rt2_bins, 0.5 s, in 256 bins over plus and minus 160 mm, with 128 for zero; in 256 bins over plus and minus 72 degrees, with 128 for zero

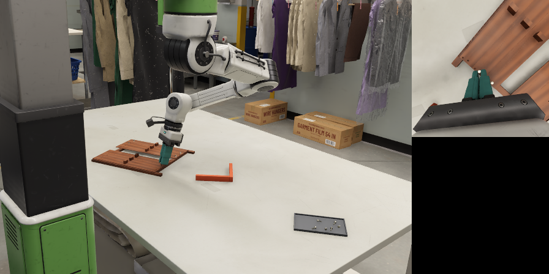R 466 324 33, -26 5 -96, 20 98 -1, 6. Base. Camera -409 -952 644, 61 72 -32, 77 -64 3

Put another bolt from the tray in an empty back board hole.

0 128 128 126 128 128 128 255 128 128 128
